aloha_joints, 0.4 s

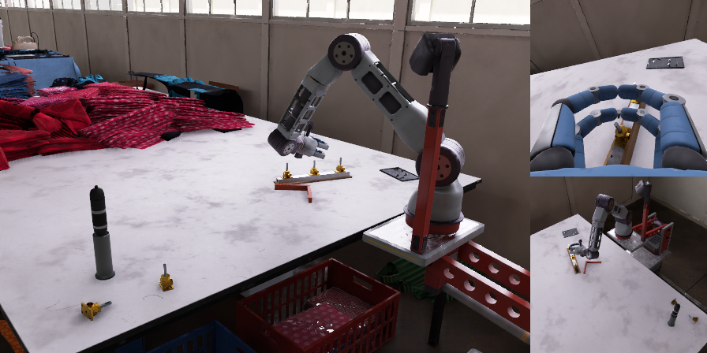R joints -21 40 112 -71 82 -105, 834 -51 138, 15 -95 -27, -97 -8 -23, 0, tips 18 -8 130, 18 7 130, -18 10 131, -18 -10 131. Torso joints 297. Base. Camera -363 1299 635, 70 -63 -33, -66 -75 2
[-0.368, 0.695, 1.948, -1.244, 1.429, -1.827, 0.00, 0.018, -0.008, 0.130, 0.018, 0.007, 0.130, -0.018, 0.010, 0.131, -0.018, -0.010, 0.131, 0.297, 0.000, 0.000, 0.000]

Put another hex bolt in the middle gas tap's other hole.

[-0.396, 0.802, 1.850, -1.249, 1.492, -2.093, 0.00, 0.018, -0.007, 0.129, 0.018, 0.006, 0.129, -0.018, 0.006, 0.129, -0.018, -0.005, 0.129, 0.297, 0.000, 0.000, 0.000]
